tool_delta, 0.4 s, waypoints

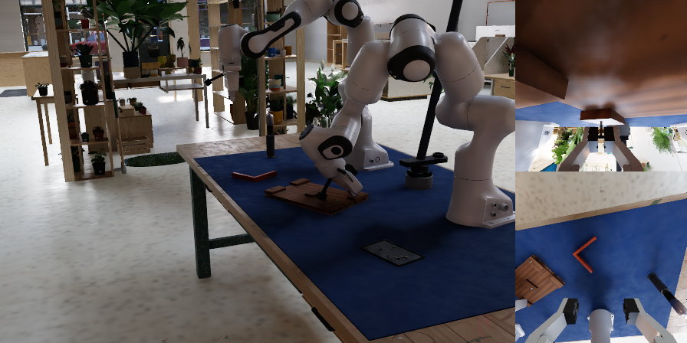R -115 280 2209, 0 100 0, -15 0 99, 50. L 306 565 1791, 57 80 19, -32 0 95, 6. Camera 610, -1 26 97, 100 3 0

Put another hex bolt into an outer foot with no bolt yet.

R500500500500500500500 L501499500500500500515
